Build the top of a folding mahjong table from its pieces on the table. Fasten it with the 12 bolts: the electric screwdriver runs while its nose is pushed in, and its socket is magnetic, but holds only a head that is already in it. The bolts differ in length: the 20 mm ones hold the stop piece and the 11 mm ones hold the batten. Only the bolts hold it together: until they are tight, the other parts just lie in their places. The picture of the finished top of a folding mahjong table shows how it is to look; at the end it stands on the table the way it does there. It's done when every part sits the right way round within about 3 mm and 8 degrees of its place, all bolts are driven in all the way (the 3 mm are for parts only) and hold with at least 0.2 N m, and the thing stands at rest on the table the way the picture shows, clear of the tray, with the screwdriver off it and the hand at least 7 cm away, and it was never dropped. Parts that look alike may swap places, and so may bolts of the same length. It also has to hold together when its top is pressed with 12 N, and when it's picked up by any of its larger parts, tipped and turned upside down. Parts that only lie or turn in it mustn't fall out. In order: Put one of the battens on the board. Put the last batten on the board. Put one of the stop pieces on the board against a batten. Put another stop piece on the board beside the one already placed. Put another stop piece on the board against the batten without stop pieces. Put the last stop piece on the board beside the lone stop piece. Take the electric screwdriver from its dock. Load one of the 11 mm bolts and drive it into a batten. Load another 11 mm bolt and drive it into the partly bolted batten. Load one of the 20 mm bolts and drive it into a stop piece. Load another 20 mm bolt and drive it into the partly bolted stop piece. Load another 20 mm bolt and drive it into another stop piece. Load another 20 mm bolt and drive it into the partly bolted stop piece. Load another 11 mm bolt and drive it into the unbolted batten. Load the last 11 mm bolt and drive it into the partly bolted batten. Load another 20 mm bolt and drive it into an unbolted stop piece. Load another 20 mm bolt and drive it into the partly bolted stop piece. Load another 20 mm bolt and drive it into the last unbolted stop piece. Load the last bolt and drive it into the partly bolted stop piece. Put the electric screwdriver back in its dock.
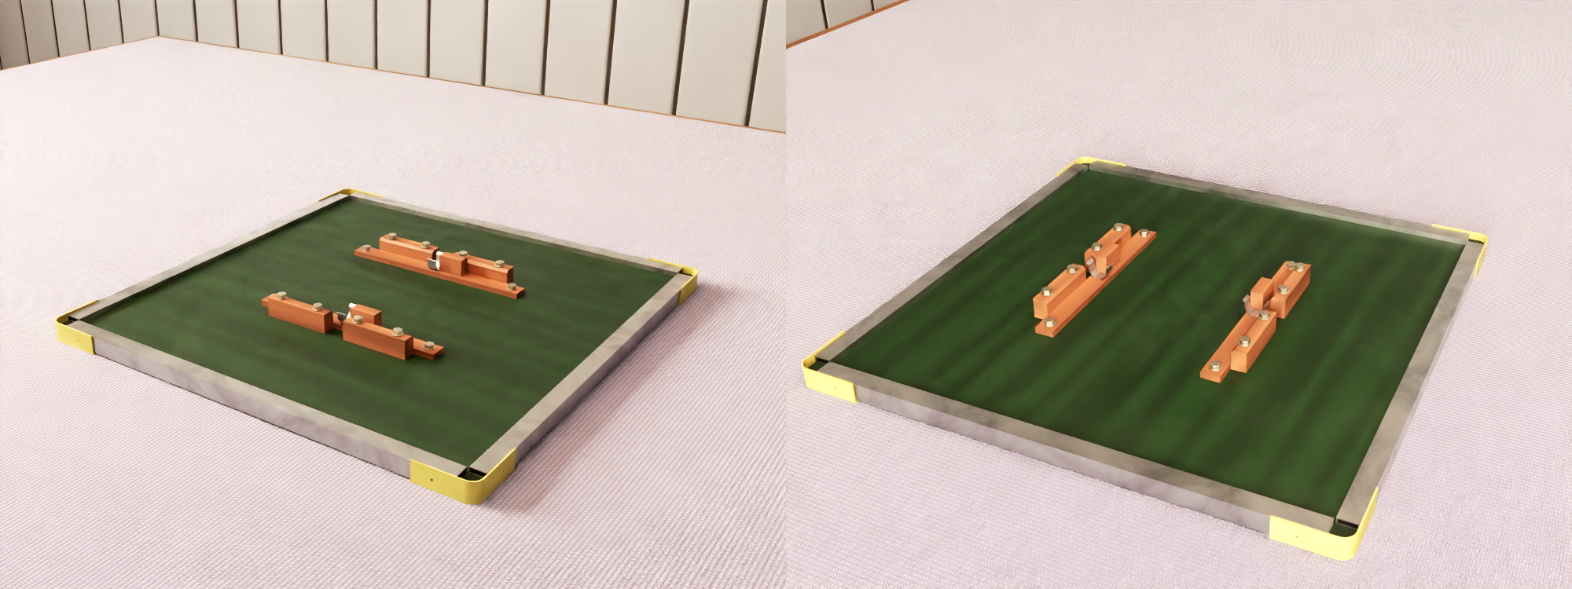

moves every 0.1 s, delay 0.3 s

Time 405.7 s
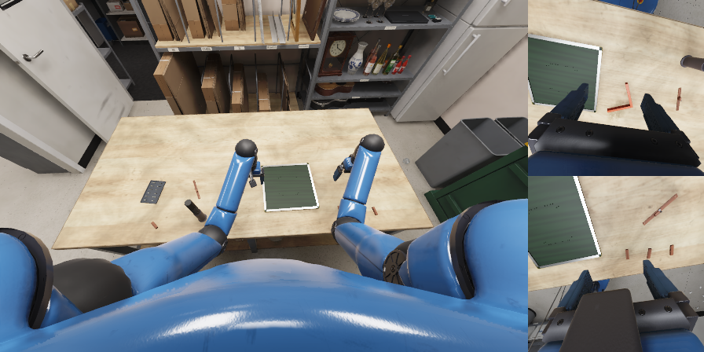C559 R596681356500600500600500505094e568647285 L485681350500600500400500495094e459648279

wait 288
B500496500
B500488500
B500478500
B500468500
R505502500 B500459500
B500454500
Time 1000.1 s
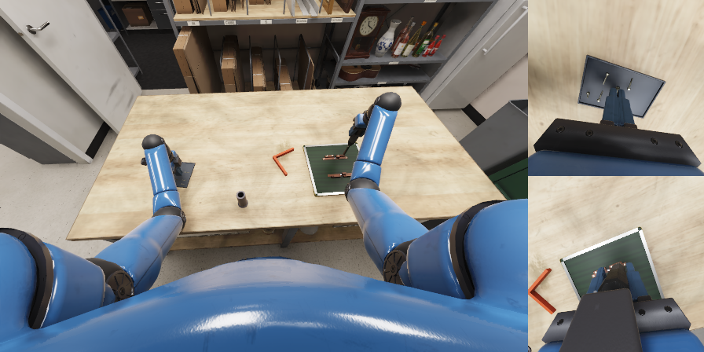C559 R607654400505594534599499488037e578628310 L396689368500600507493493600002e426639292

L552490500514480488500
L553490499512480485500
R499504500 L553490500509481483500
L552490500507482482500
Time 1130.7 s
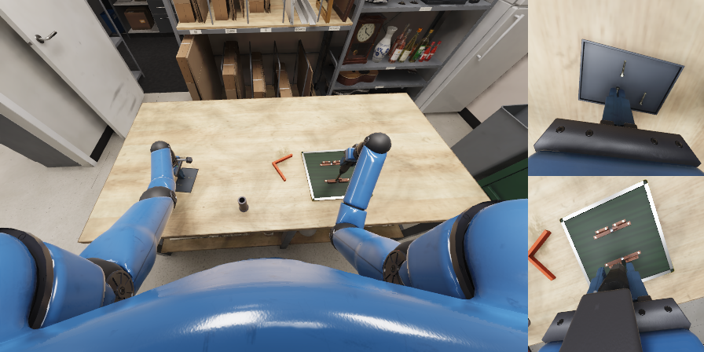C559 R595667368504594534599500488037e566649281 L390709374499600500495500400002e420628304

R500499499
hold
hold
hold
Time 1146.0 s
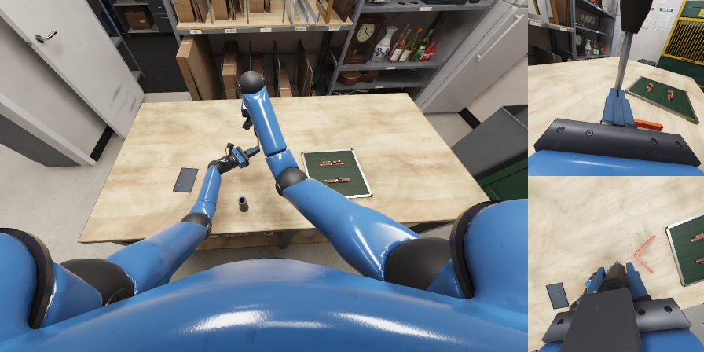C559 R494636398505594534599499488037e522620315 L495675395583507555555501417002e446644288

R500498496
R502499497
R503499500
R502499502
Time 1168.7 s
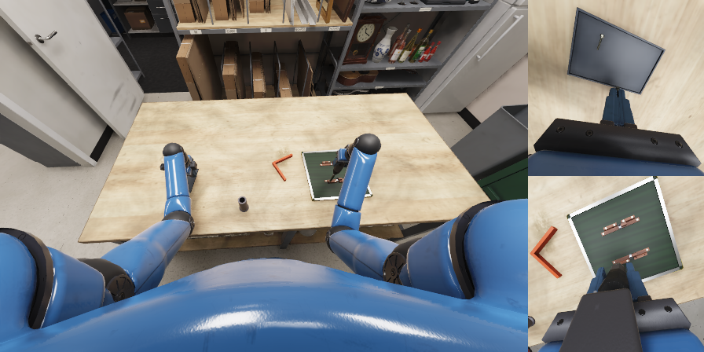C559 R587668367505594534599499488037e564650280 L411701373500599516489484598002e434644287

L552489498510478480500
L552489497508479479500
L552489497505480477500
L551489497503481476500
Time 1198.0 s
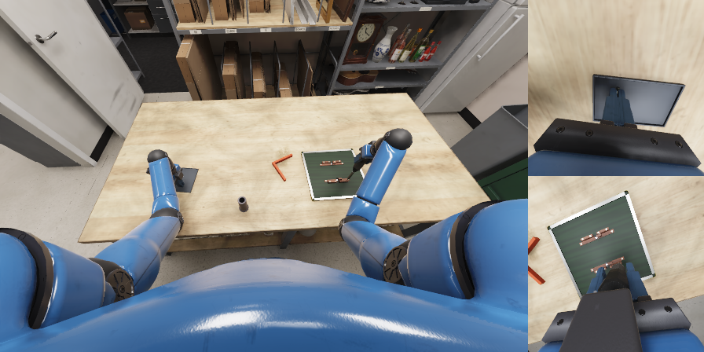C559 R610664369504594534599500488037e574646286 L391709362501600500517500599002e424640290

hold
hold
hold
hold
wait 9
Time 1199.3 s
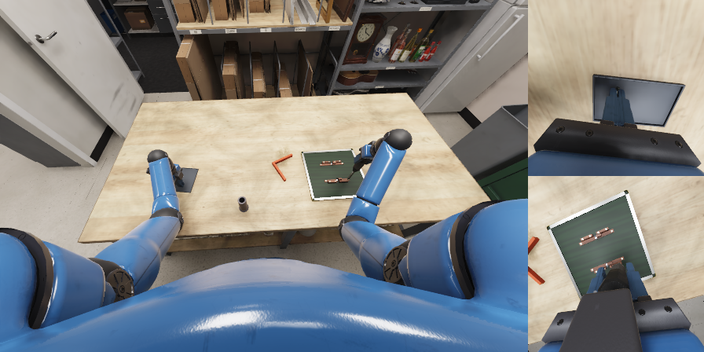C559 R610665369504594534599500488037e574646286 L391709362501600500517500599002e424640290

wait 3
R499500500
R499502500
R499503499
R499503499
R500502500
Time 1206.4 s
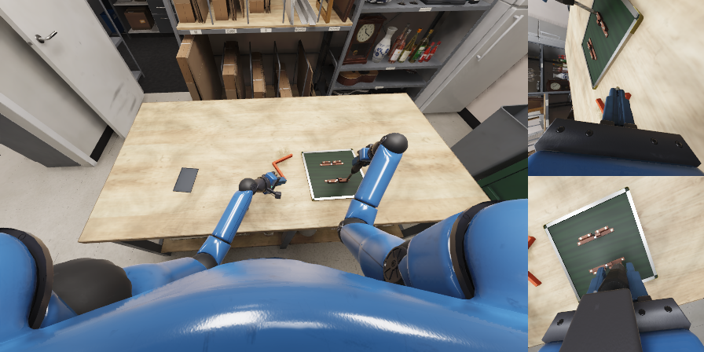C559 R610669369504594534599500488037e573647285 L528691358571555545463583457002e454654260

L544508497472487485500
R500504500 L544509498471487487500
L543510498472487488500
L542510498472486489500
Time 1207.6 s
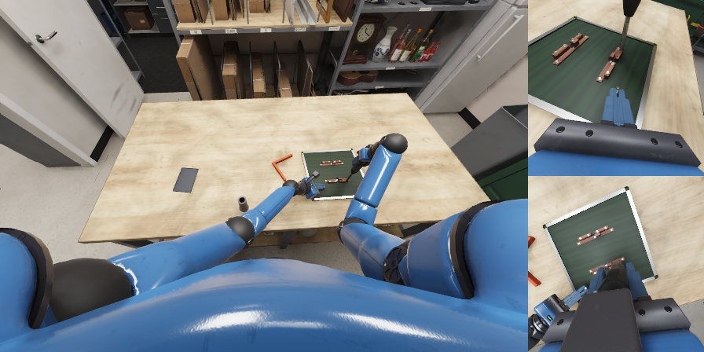C559 R610669369504594534599500488037e573647284 L576703355579553529533501406002e481639284

L500504500499500500500
L500505500
L500506500
hold
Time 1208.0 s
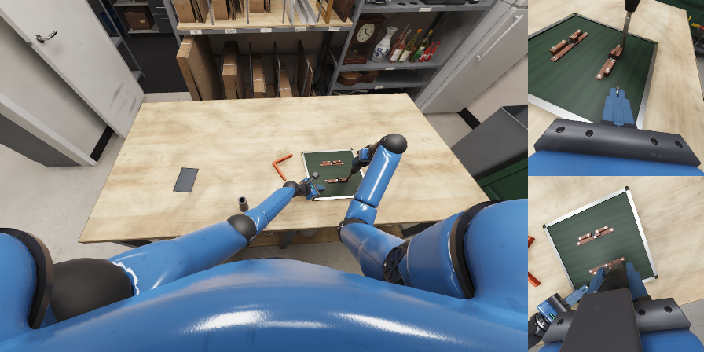C559 R610669369504594534599500488037e573647285 L577705355580553529534501406002e483637285

hold
hold
hold
hold
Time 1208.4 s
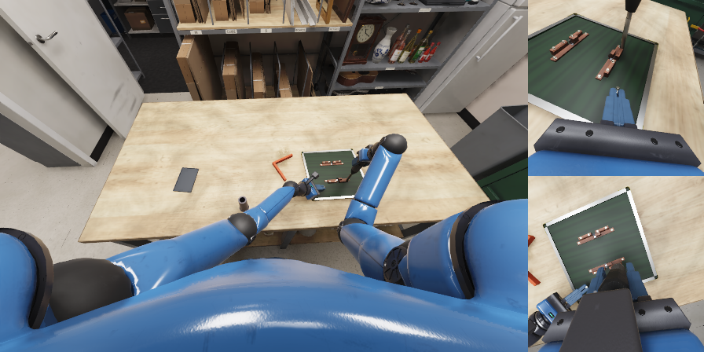C559 R610669369504594535599499489037e573647285 L577705355580553529534501406002e483637286

R500502501
R501499500
R501499500
hold
R500500501
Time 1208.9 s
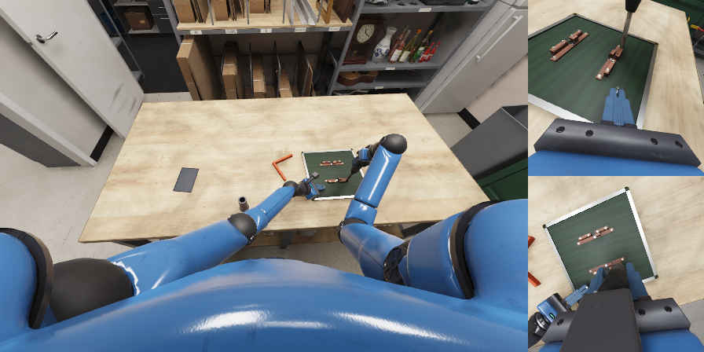C559 R610669369505594535599499488037e573647285 L577705355580553529534501406002e483637286

hold
hold
hold
hold
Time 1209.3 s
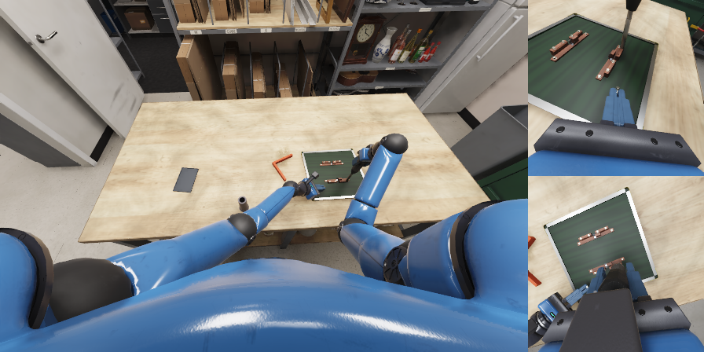C559 R610669369505594535599500488037e573647285 L577705355580553529534500406002e483637286

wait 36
R500499500
R500498500
R500494500
R500488500
R496483502 L499504499
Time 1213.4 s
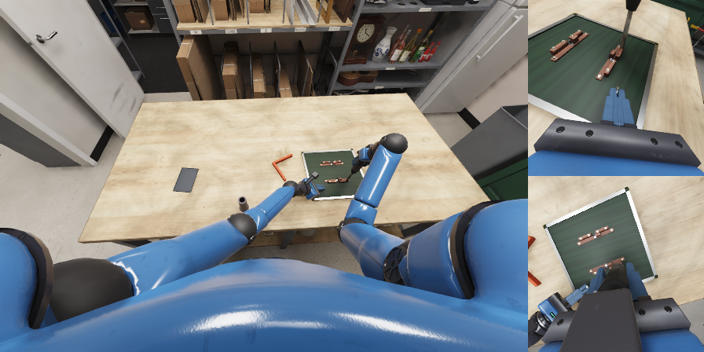C559 R610669369505594534599499488037e573647285 L577705355580553529534500406002e483637286

R490480506 L499502500
R480480511 L495496502500500500500
R468483515 L487490505501499498500
R460485518 L478484510502498496500
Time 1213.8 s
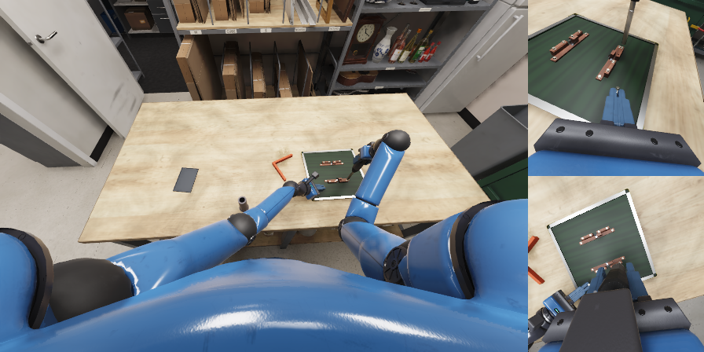C559 R609664369504594534599500488037e573646286 L577705355580553529534501406002e483637285

R458485519 L468483515502498494500
R458485519 L461484518502498493500
R459486521 L458485520503497493500
R459487521 L457485521503497493500
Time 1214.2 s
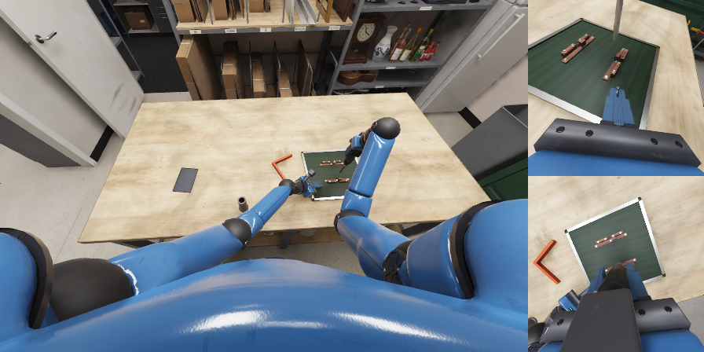C559 R596657375504594534599500488037e569644291 L571701357581551531535501406002e477641282

R459486520 L457485521502497493500
R459486519 L457485521503496493500
R459486518 L456486521503496493500
R458485516 L456486521503496493500
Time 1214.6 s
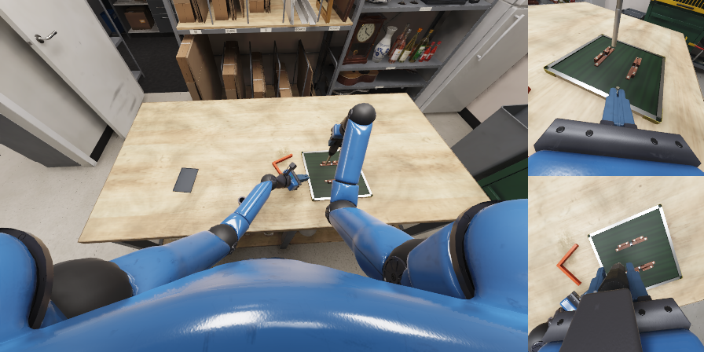C559 R580652383505594534599499488037e563641299 L556695365584542535539500408002e466646279

R457485511 L457485521504496493500
R456486506 L457485522504496494500
R455485503 L456485522504496494500
R454485501 L456485522504496493500
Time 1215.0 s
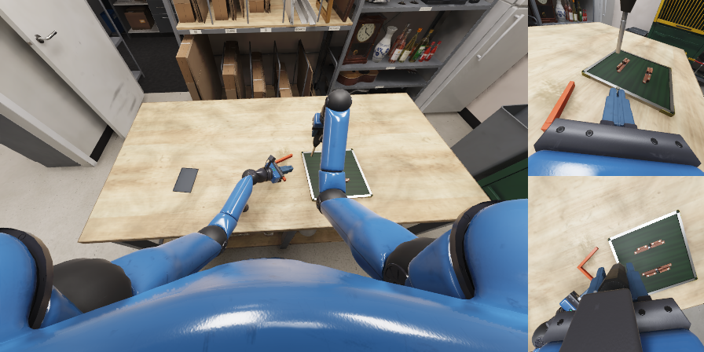C559 R559646393505594534599499488037e555635307 L533688376586530542544499410002e458648279

R455485501 L456486522505496493500
R454485501 L458487521505496494500
R454486501 L463488518503496495500
R454486500 L471490514503497496500
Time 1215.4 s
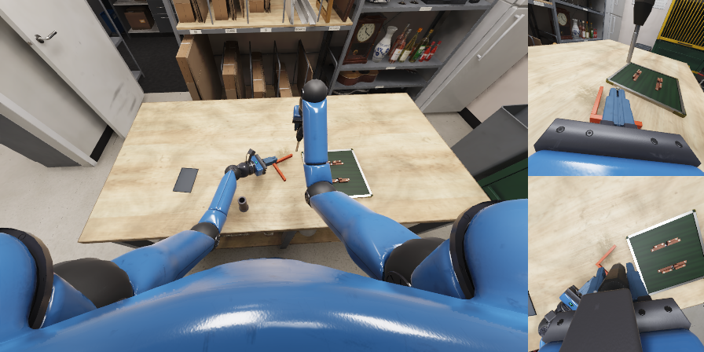C559 R539640395505594534599499488037e545632311 L514682386585519549550500413002e452647282

R454485500 L481493508502498497500
R457486501 L490496504
R462489502 L497498501
R468493503
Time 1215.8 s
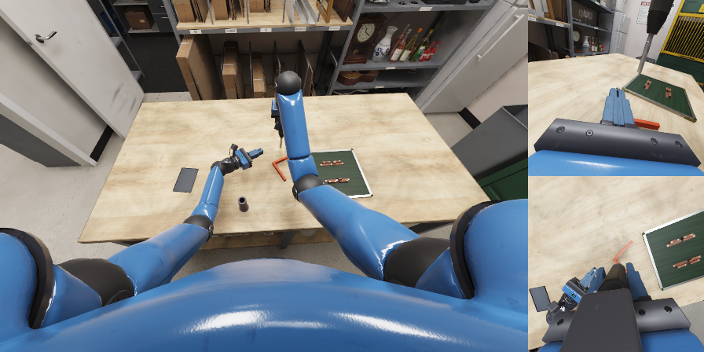C559 R518634396505594534599499488037e535626314 L497677394584509554554501416002e447645287

R473497504
R480500504
R487500503
R493499501
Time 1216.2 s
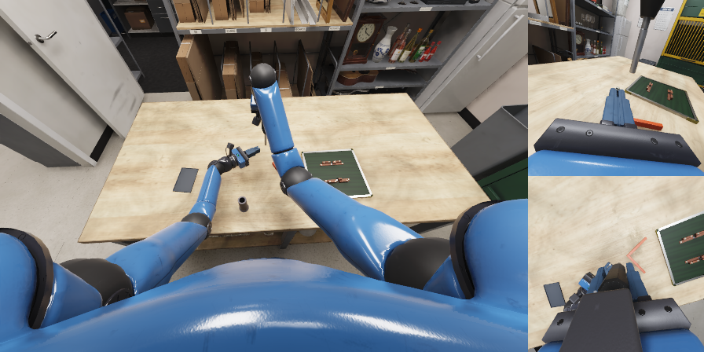C559 R503630397505594534599499488037e525620316 L495675395583507555555501416002e446644288

hold
R500498499
hold
hold
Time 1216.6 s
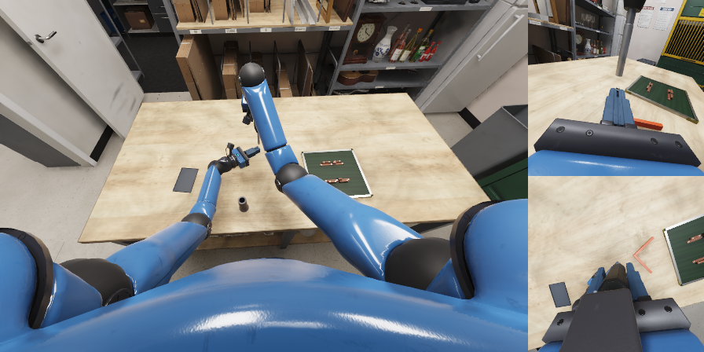C559 R494631399505594534599499488037e522617317 L495676395583507555555501416002e446644288

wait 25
R500500499
R500505498
R500510497
R500509497
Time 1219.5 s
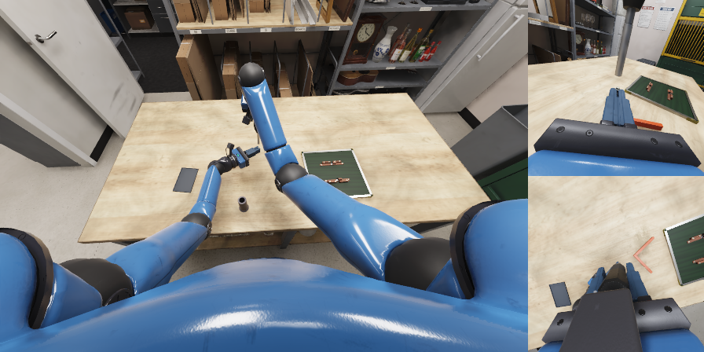C559 R494631399504594534599500488037e522617317 L495676395583507555555501416002e446644288

R500505498
R499502499
R499502499
R500500500
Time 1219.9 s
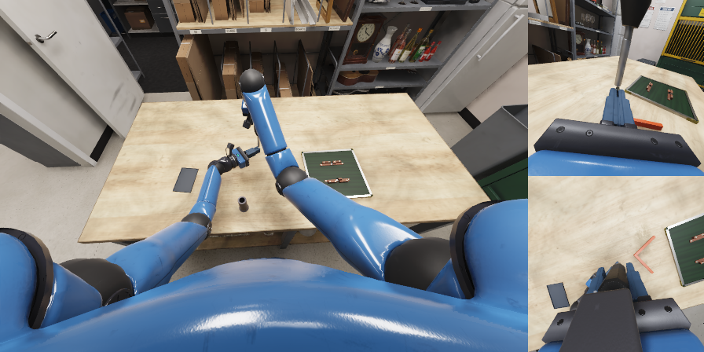C559 R494635398504594534599500488037e522619315 L495676395583507555555501416002e446644288

L500498500501500499500
R499499499
R498500497
R500499496 L500498499
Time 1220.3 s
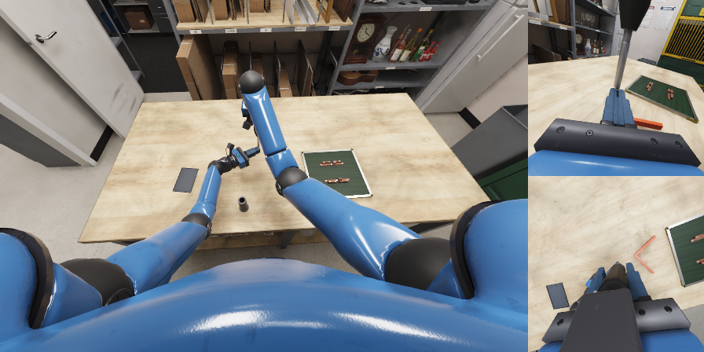C559 R494636398504594534599499488037e522619315 L495676395583508555555500416002e446644288

R502499497
R503500499
R503500501
R501500503
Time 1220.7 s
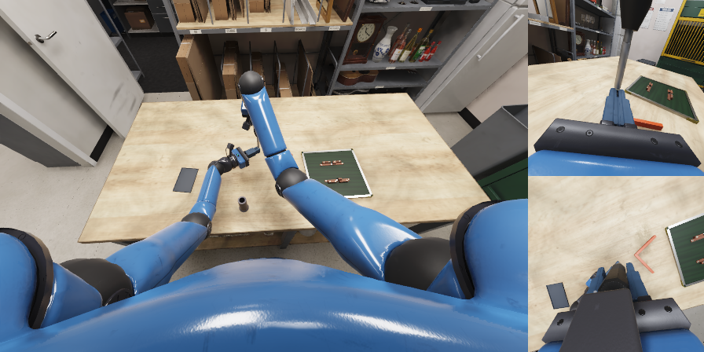C559 R494636397504594534599500488037e522620314 L495676395583507555555501416002e446644288

R499500502
R499501500
R499502498
R499503498
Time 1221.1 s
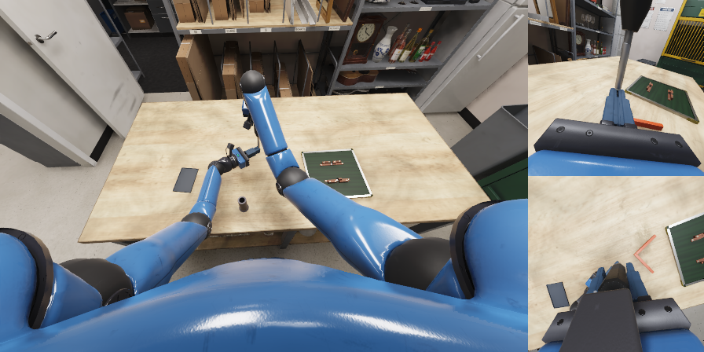C559 R494636398504594533599500488037e522619315 L495676395583507555555501417002e446644288

R500504499
R500504500
hold
hold
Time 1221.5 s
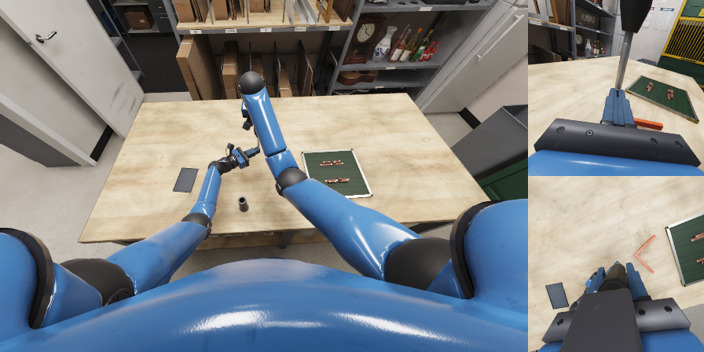C559 R494636398505594533599499488037e522620315 L495676395583507555555501417002e446644288

hold
hold
R500501499
R500499499
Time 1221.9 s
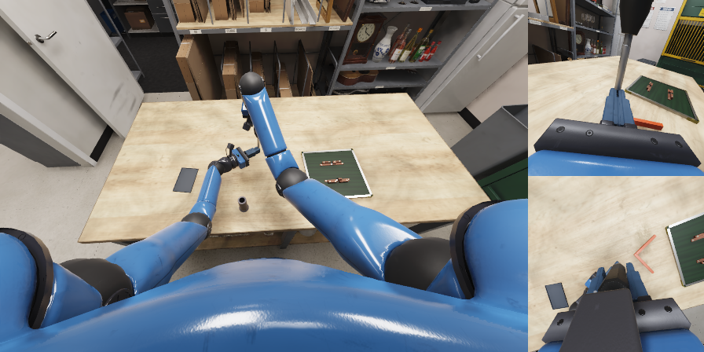C559 R494637398505594533599499488037e522620314 L495676395583507555555500416001e446644288

R500498499
hold
hold
R500500500
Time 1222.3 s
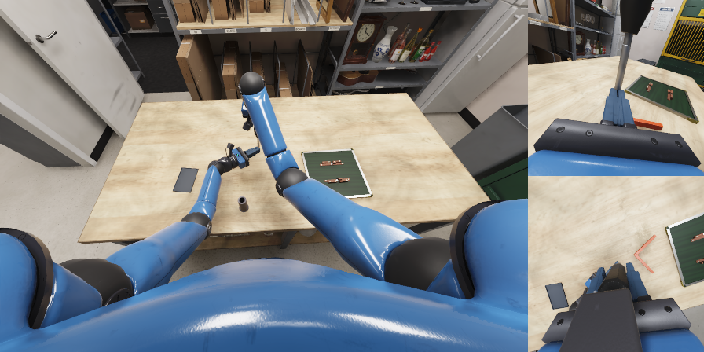C559 R494636398505594534599499488037e522620314 L495676395583507555555501416001e446644288

hold
hold
hold
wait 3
L500499499500500500514
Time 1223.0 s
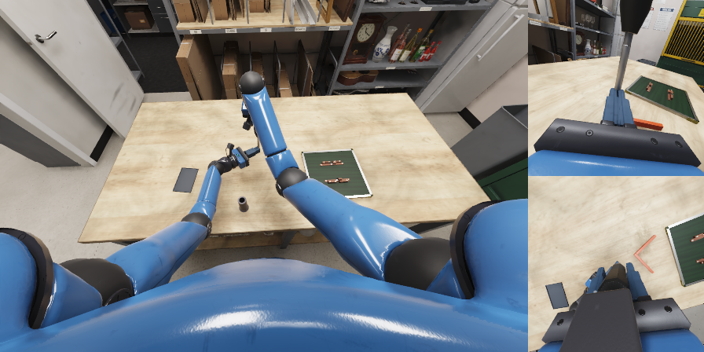C559 R494636398504594534599499488037e522620315 L495676395583507555555501416001e446644288

L500499499500500500512
hold
hold
hold
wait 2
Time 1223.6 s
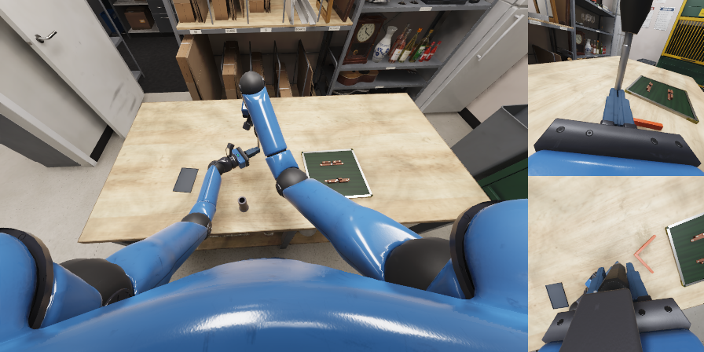C559 R494636398504594534599500488037e522620315 L495676395583507555555500416006e446644288

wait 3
R500498499
R500496499 L498499498
R501493499 L496499496
R508493498 L496500492
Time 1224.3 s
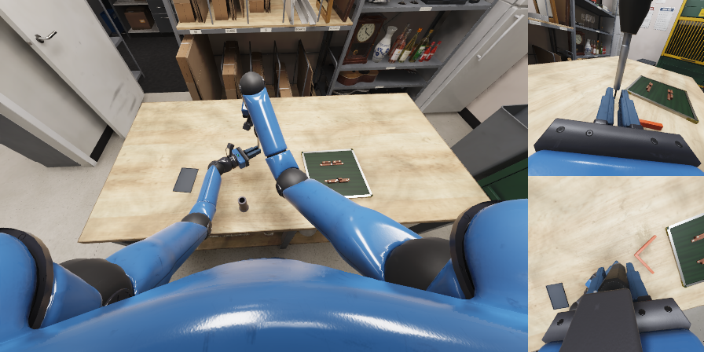C559 R494637398504594534599500488037e522620314 L495676395583507555555500416013e446644288

R518494496 L499502489499501501500
R530500494 L510505486498502503500
R540505493 L523507483497502504500
R545509493 L534510482497503505500
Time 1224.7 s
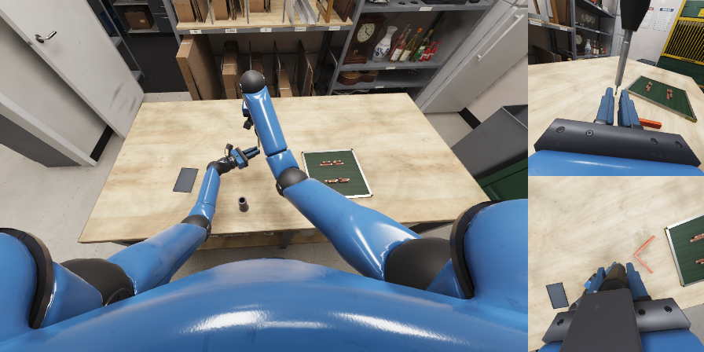C559 R495635398504594534599500488037e523620315 L494675394583507555555501416013e446645286

R546509493 L541512482496504506500
R545510493 L543513481496504506500
R544510492 L543513480496504506500
R544509492 L543512479496504506500
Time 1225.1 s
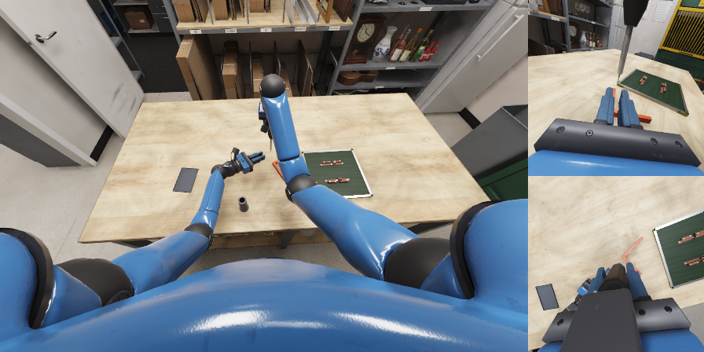C559 R512637395504594534599500488037e532627312 L502679387585514551552500415013e448648280

R544508492 L542513479497504506500
R545509492 L543513480497504506500
R544509491 L543512481497503506500
R543508489 L543511481497503506500
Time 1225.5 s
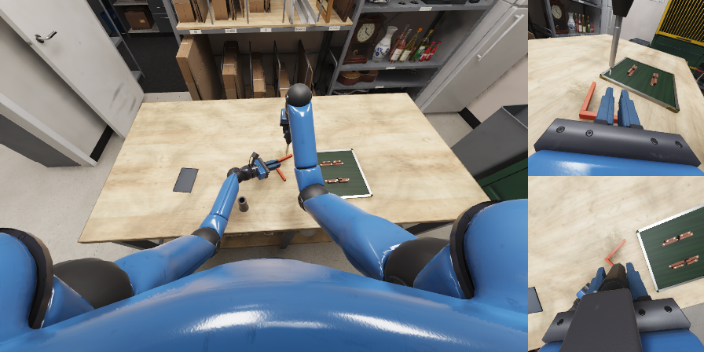C559 R532642392504594534599500488037e542634308 L522685378586525545547499411013e454649277

R543508487 L543511481497504506500
R542508485 L542511482498504506500
R542508484 L542512481498503507500
R542509483 L542513481498503507500
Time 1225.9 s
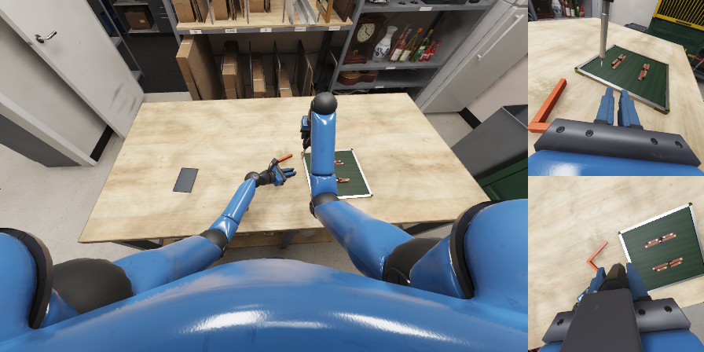C559 R551647388504594534599500488037e552638303 L541691370585535539542499409013e460649276

R542510483 L542513482498503506500
R542509484 L538511483498502506500
R542508484 L533509485498502506500
R542508484 L523506489499502504500
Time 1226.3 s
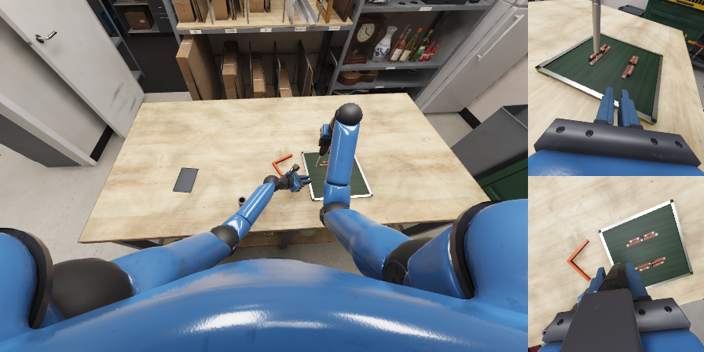C559 R571652381504594534599500489037e560643296 L561697361583545533537500407013e470645279

R541508484 L513503494499501503500
R535508486 L505502497
R527509489
R516507493
